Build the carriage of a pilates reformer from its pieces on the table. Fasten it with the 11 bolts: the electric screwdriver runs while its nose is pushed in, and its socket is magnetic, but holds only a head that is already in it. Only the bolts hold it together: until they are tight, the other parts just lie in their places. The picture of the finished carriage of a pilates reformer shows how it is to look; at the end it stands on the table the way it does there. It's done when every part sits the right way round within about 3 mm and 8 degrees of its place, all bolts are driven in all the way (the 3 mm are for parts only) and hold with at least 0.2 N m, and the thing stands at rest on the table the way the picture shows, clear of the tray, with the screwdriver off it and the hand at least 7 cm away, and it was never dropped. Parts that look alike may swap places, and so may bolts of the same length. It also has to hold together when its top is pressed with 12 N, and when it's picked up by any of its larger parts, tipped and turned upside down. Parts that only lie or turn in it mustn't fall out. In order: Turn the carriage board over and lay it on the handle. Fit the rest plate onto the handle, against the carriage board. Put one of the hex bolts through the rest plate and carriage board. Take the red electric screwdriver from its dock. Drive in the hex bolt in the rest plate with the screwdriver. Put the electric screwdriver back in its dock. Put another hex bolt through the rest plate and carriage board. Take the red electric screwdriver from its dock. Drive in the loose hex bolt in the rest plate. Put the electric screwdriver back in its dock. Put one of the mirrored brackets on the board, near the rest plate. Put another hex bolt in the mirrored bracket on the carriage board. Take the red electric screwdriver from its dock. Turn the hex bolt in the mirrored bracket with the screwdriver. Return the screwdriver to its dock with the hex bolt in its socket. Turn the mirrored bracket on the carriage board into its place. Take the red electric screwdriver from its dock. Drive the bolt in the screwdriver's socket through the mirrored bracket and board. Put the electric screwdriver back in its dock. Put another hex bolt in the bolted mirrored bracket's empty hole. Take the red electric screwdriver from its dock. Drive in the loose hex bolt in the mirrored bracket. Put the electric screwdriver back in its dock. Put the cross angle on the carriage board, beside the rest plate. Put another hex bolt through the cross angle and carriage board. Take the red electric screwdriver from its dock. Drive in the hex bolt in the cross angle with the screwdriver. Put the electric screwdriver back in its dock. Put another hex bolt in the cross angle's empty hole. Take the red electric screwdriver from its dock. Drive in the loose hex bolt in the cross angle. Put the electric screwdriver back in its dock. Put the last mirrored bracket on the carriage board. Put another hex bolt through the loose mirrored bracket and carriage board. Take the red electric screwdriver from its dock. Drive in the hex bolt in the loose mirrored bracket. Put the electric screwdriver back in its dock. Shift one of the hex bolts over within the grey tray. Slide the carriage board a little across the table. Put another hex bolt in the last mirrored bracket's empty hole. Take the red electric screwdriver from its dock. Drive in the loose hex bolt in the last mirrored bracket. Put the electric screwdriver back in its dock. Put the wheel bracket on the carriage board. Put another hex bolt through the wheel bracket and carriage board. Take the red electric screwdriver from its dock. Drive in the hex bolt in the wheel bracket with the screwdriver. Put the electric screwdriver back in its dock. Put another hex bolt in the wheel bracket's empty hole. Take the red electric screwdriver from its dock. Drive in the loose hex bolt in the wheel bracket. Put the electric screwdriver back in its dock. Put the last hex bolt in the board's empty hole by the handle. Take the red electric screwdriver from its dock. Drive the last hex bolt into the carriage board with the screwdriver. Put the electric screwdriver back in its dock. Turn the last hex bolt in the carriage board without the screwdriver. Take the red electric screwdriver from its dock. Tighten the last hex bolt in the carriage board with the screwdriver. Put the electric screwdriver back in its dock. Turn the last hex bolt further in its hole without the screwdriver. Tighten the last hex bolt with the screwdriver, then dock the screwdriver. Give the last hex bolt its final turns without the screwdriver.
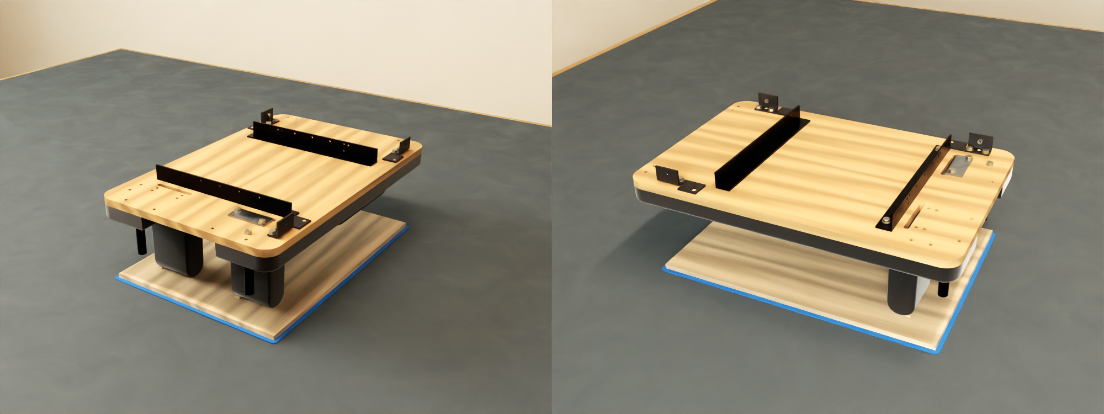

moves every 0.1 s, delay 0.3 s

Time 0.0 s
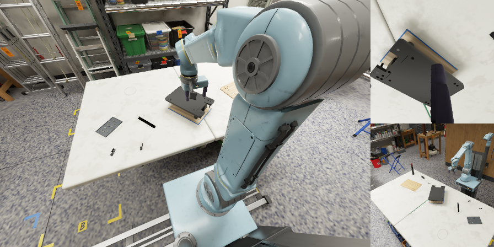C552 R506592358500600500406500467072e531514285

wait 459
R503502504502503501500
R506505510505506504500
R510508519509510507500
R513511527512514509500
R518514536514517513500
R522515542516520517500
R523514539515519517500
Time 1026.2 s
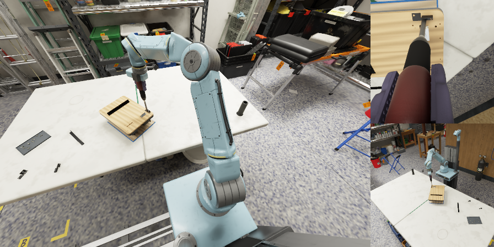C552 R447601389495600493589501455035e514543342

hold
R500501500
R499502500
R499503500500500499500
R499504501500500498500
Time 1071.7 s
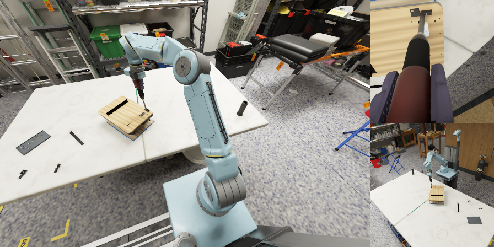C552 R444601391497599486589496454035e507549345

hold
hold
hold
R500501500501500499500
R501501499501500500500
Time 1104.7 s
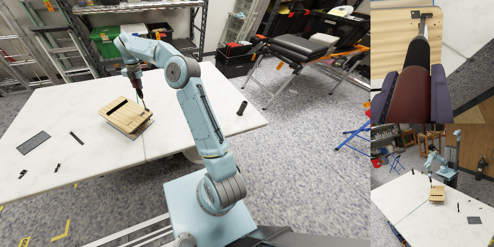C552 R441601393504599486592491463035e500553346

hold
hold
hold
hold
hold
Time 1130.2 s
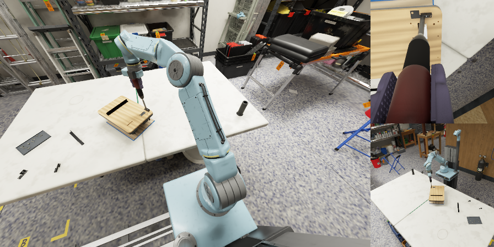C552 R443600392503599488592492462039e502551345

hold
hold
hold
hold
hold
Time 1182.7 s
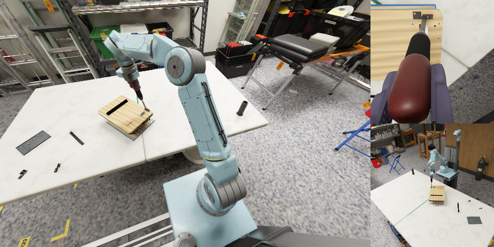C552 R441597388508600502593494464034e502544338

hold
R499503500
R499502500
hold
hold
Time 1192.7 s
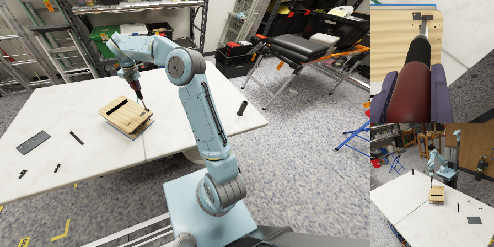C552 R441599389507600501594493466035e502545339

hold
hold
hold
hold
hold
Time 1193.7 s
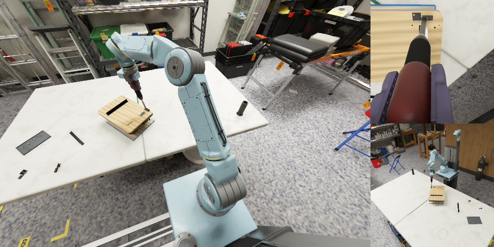C552 R441599389508600501594493466034e502545339

hold
hold
hold
hold
hold
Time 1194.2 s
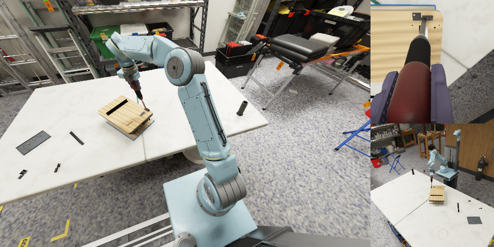C552 R441599389508600501594493465034e502545339

hold
hold
hold
hold
hold
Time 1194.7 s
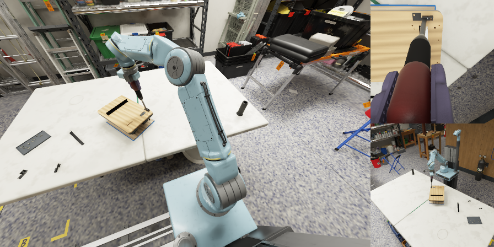C552 R441599389508600501594493465034e502545339

hold
hold
hold
R499500500
R499498501
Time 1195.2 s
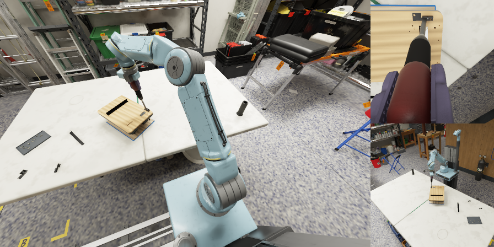C552 R441599389508600501594493465034e502545339

R499497501
hold
hold
hold
hold
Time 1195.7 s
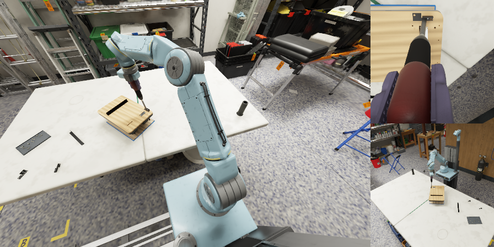C552 R441599389508600501594492465034e502545339

hold
hold
hold
hold
hold
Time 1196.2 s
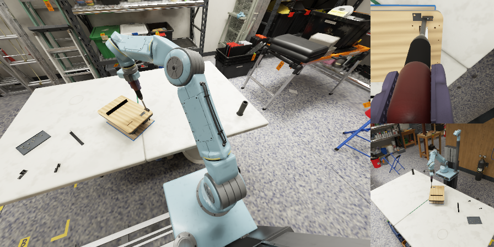C552 R441599389508600501594493465034e502545339

hold
hold
hold
hold
hold
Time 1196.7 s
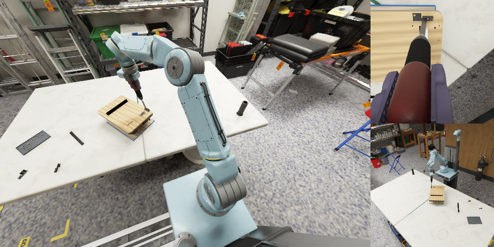C552 R441599389508600501594493465034e502545339

hold
hold
hold
hold
hold
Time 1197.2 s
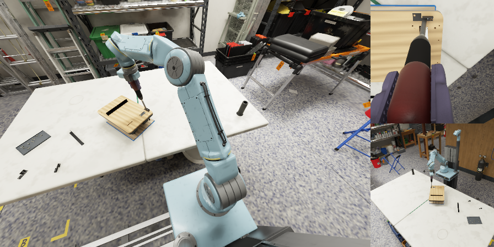C552 R441599389508600501594493465034e502545339

hold
hold
hold
hold
hold
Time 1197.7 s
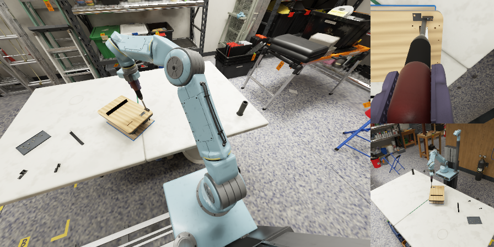C552 R441599389508600501594493466034e502545339

hold
hold
hold
hold
hold
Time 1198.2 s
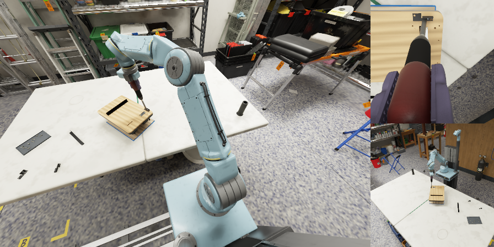C552 R441599389508600501594493466034e501545339

hold
hold
hold
hold
hold
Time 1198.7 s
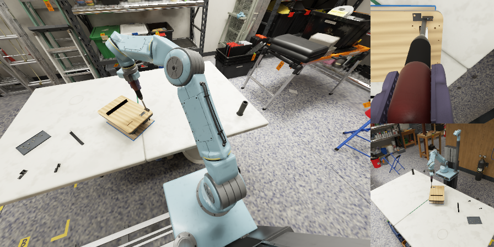C552 R441599389508600501594493465034e501545339

hold
hold
hold
hold
hold
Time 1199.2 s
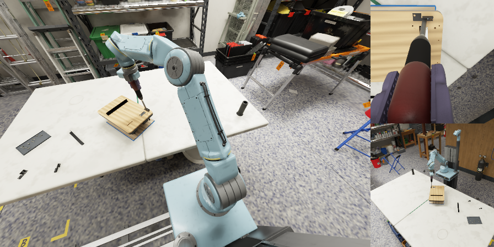C552 R441599389508600501594493465034e501545339

hold
hold
hold
hold
hold
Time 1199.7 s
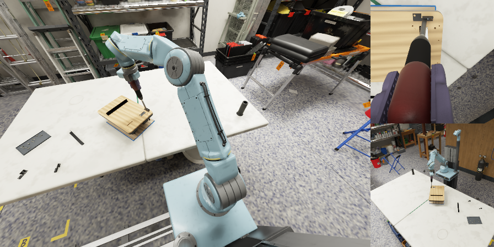C552 R441598389508600501594493465034e502545339

hold
hold
hold
hold
hold
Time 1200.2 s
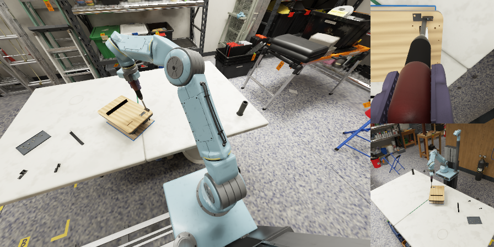C552 R441598389508600501594493465034e502545339

hold
hold
hold
R499498500
hold
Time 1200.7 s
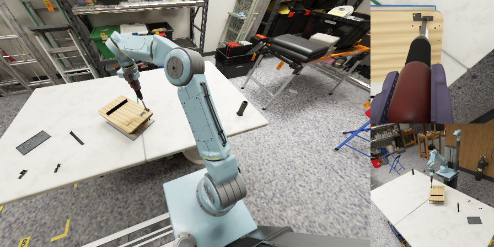C552 R441598389508600501594493465034e502545339

hold
R500498500500500502500
hold
hold
R499498500
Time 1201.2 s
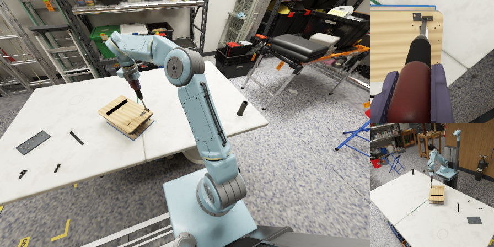C552 R441598389508600501594493465034e501545339

hold
hold
hold
hold
hold
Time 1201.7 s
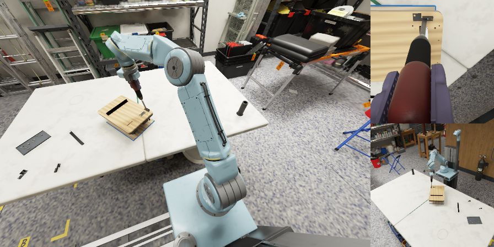C552 R441598389508600501594493465034e502545339

hold
hold
hold
hold
hold
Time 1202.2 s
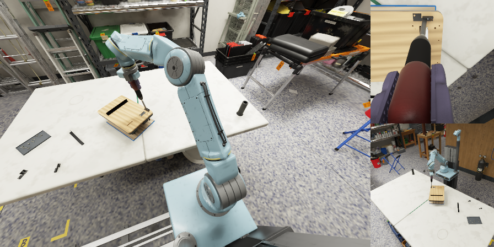C552 R441598389508600501594493465034e502545339

hold
hold
hold
hold
hold
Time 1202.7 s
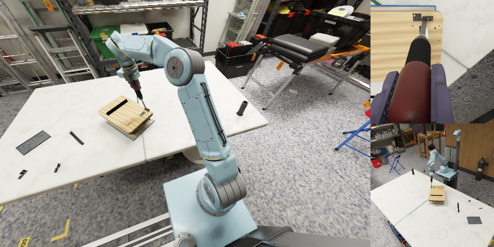C552 R441598389508600501594493465034e502545339

hold
hold
hold
hold
hold
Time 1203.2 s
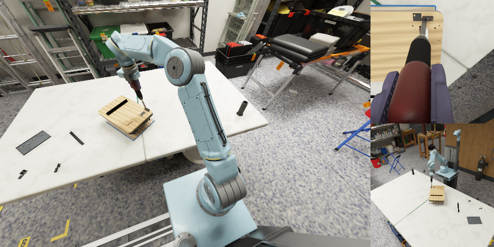C552 R441598389508600501594493465034e502545339

hold
hold
hold
hold
hold
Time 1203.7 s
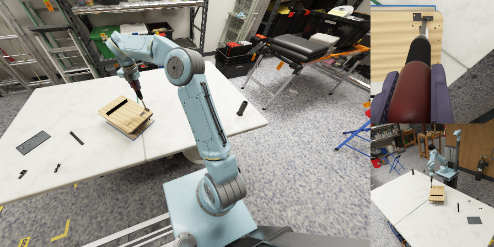C552 R441598389508600501594493465034e502545339

hold
R499499500
R499498500
hold
hold
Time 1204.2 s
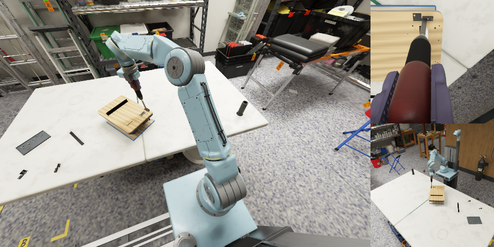C552 R441598389508600501594493465034e502545339

hold
hold
hold
hold
hold
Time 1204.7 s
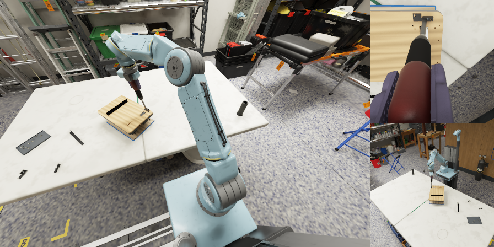C552 R441598389508600501594493465034e502545339

hold
hold
hold
hold
hold
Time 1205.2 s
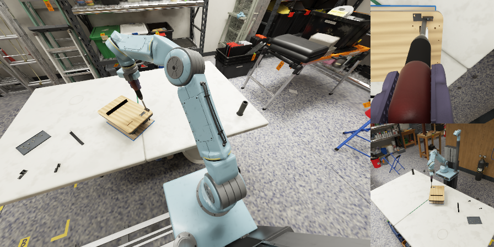C552 R441598389508600501594493465034e502545339

hold
hold
hold
hold
hold
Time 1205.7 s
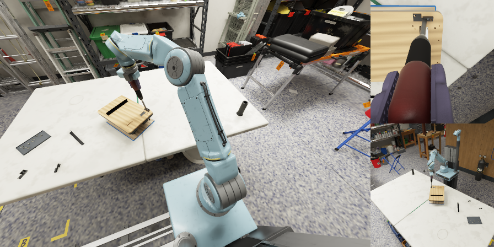C552 R441598389508600501594493465034e502545339

hold
hold
hold
hold
hold
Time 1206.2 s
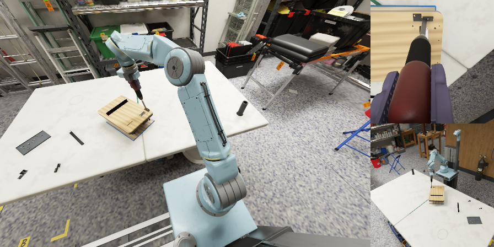C552 R441598389508600501594493465034e502545339

hold
hold
hold
hold
hold
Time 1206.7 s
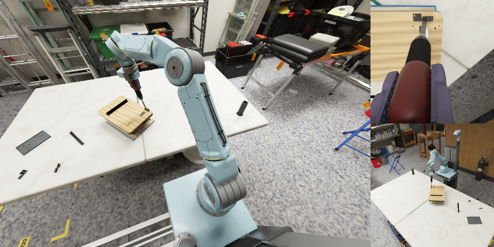C552 R441598389508600501594493465034e502545339

hold
R499499499
hold
hold
hold
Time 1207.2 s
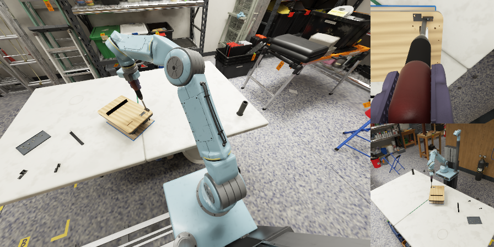C552 R441598389508600501594493465034e502545339

hold
hold
hold
hold
hold
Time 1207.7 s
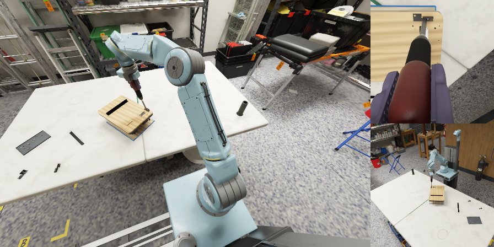C552 R441598389508600502594493465034e502545339

hold
hold
hold
hold
hold
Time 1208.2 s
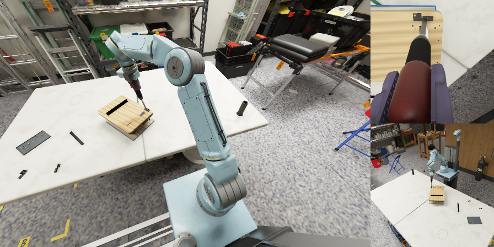C552 R441598389508600502594493465034e502545339

hold
hold
hold
hold
hold
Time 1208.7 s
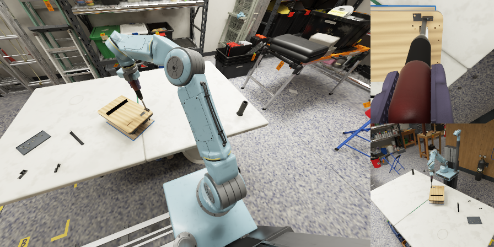C552 R441598389508600502594493465034e502545339

hold
hold
hold
hold
hold
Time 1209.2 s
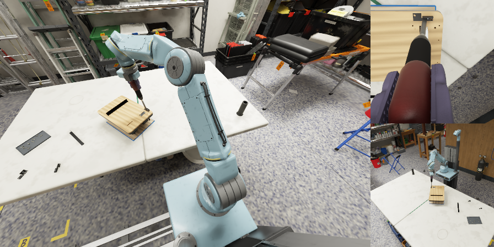C552 R441598389508600501594493465034e502545339

hold
hold
hold
hold
hold
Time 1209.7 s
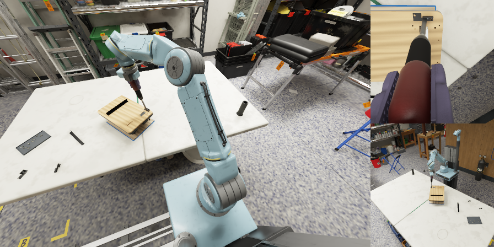C552 R441598389508600501594493465034e502545339

hold
hold
hold
hold
hold
